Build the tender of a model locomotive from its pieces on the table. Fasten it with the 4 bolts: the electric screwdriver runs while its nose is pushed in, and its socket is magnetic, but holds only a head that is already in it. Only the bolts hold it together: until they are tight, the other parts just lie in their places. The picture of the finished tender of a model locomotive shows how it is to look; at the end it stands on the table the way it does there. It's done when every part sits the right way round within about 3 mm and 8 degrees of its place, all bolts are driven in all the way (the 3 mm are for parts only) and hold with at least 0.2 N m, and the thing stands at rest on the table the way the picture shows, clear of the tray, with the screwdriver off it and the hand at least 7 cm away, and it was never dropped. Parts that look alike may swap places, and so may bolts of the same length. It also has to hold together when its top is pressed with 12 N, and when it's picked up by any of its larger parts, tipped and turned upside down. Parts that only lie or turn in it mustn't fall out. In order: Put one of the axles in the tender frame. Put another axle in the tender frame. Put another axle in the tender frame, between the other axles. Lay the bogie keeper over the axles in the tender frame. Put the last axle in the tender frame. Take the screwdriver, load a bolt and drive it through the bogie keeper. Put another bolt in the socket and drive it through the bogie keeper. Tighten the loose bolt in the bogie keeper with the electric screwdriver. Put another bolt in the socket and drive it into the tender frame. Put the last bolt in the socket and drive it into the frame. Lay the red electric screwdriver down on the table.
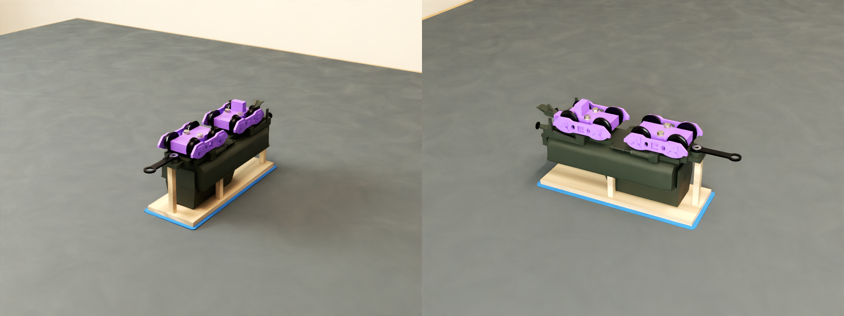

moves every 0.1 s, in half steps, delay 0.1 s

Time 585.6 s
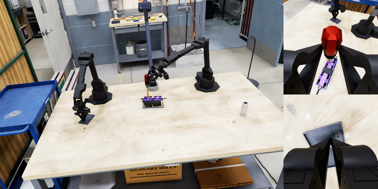C531 R369742582503600500415503553002 L491684616421555472463495593030

hold
hold
hold
hold
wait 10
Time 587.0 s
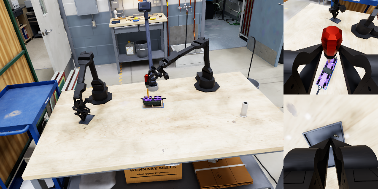C531 R369742582503600500415503553002 L491684616421555472463495593030

hold
hold
hold
hold
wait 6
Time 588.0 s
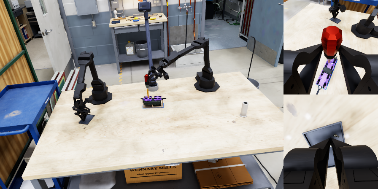C531 R369742582503600500415503553002 L491684616421555472463495593030

hold
hold
hold
hold
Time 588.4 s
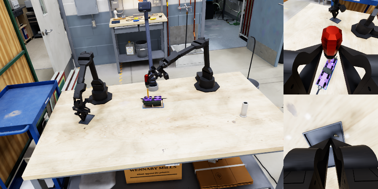C531 R369742582503600500415503553002 L491684616421555472463495593030

hold
hold
hold
hold
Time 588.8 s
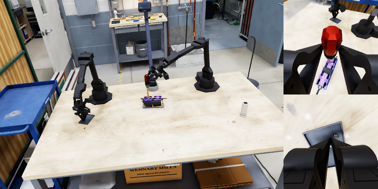C531 R369742582503600500415503553002 L491684616421555472463495593030

hold
hold
hold
hold
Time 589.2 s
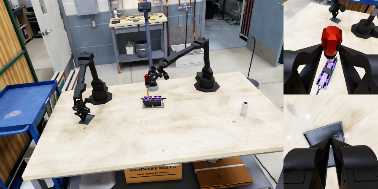C531 R369742582503600500415503553002 L491684616421555472463495593030

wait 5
L499480498
hold
L499482498
hold
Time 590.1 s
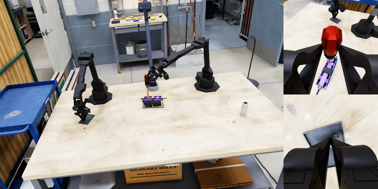C531 R369742582503600500415503553002 L491684616421555472464495593030

hold
hold
hold
hold
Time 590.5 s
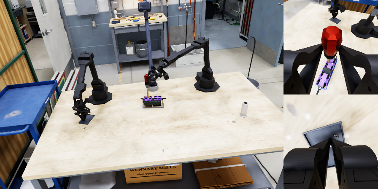C531 R369742582503600500415503553002 L491684616421555472464495593030

hold
hold
hold
hold
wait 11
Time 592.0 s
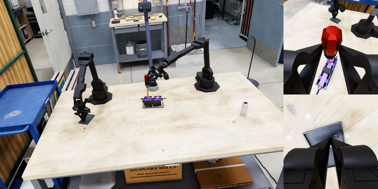C531 R369742582503600500415503553002 L491684616421555472464495593030

hold
hold
hold
hold
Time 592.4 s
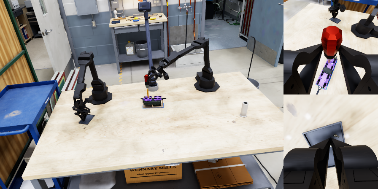C531 R369742582503600500415503553002 L491684616421555472464495593030

hold
hold
hold
hold
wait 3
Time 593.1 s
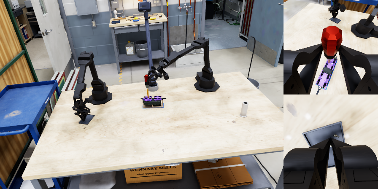C531 R369742582503600500415503553002 L491684616421555472464495593030

hold
hold
hold
hold
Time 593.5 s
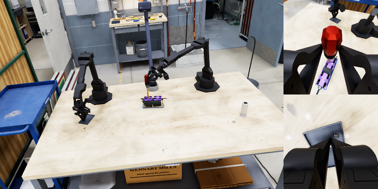C531 R369742582503600500415503553002 L491684616421555472464495593030

hold
hold
hold
hold
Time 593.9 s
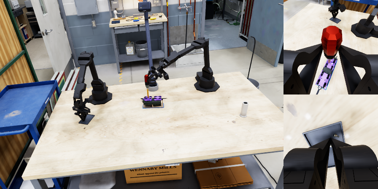C531 R369742582503600500415503553002 L491684616421555472464495593030

hold
hold
hold
hold
hold
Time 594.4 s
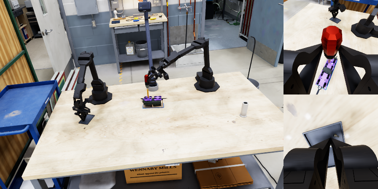C531 R369742582503600500415503553002 L491684616421555472464495593030

hold
hold
hold
hold
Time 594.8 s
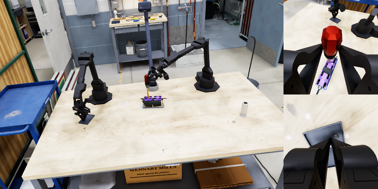C531 R369742582503600500415503553002 L491684616421555472464495593030

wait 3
L501480498
L501482498
L501484498
L501486498
L501488498
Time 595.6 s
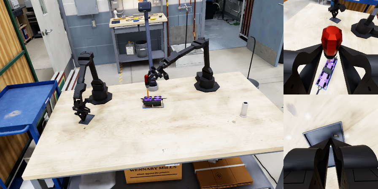C531 R369742582503600500415503553002 L491685616421555472464495593030

L501488498
L501488498
hold
hold
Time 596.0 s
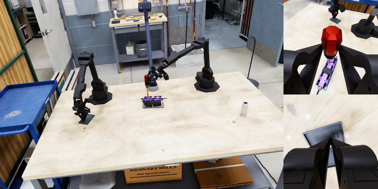C531 R369742582503600500415503553002 L491685616421554472464495593030

hold
hold
hold
hold
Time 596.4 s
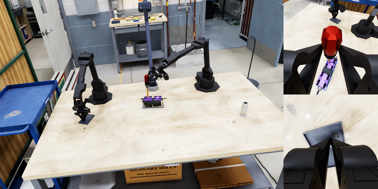C531 R369742582503600500415503553002 L491685616421554472464495593030

hold
hold
hold
hold
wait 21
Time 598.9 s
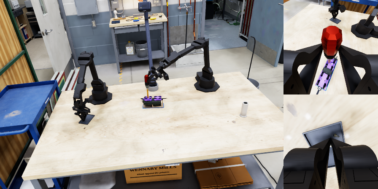C531 R369742582503600500415503553002 L491685616421554472464495593030

hold
hold
hold
hold
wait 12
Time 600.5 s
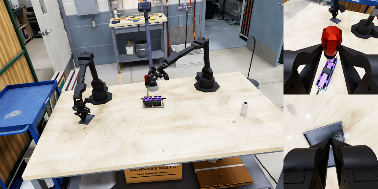C531 R369742582503600500415503553002 L491685616421554472463495593030

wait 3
L501486498
L506482492494500502500
L508478492492500500500
L504480499496502501500
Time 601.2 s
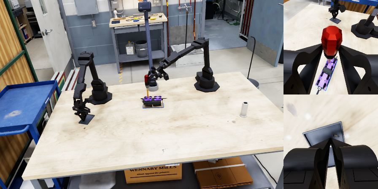C531 R369742582503600500415503553002 L491685616421554472463495593030

L500480508499502502500
L498480507
L499480502
L501482498496500501500
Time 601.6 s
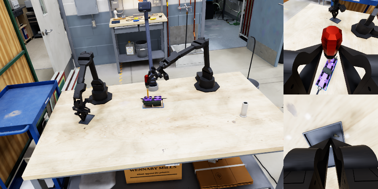C531 R369742582503600500415503553002 L491685616421555472463495593030

L505482495
L503484497
L502484499496502501500
hold
L502488499
